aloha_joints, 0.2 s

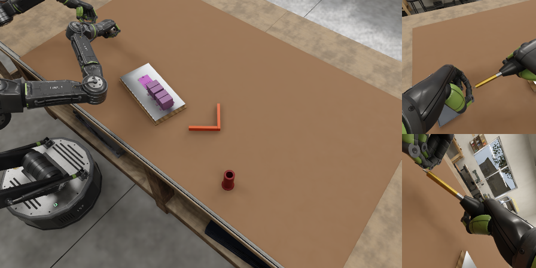R joints 69 31 -71 102 14 -79 50, 618 -126 885, 43 -27 -86, 90 21 38, 0, tips 35 63 103, 20 36 70, 5 35 70, -9 31 64, -22 31 60. L joints 68 21 -51 78 63 -79 53, 590 32 886, -25 -47 -84, -97 6 25, 0, tips 18 -40 105, 20 -51 108, 7 -44 68, -10 -41 61, -21 -40 55. Torso joints 312. Base. Camera -36 -1171 1863, 42 35 -84, 64 -77 0
[1.182, 0.370, -0.891, 1.358, 1.107, -1.373, 0.928, 0.00, 0.018, -0.040, 0.105, 0.020, -0.051, 0.108, 0.007, -0.044, 0.068, -0.010, -0.041, 0.061, -0.021, -0.040, 0.055, 1.196, 0.543, -1.242, 1.778, 0.248, -1.378, 0.871, 0.00, 0.035, 0.063, 0.103, 0.020, 0.036, 0.070, 0.005, 0.035, 0.070, -0.009, 0.031, 0.064, -0.022, 0.031, 0.060, 0.312, 0.000, 0.000, 0.000]

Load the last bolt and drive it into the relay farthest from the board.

[1.182, 0.370, -0.891, 1.359, 1.107, -1.373, 0.928, 0.00, 0.018, -0.038, 0.106, 0.019, -0.053, 0.107, 0.007, -0.044, 0.069, -0.010, -0.041, 0.061, -0.021, -0.040, 0.056, 1.197, 0.549, -1.237, 1.782, 0.255, -1.377, 0.868, 0.00, 0.034, 0.065, 0.102, 0.021, 0.044, 0.057, 0.005, 0.043, 0.057, -0.010, 0.041, 0.054, -0.021, 0.040, 0.051, 0.312, 0.000, 0.000, 0.000]
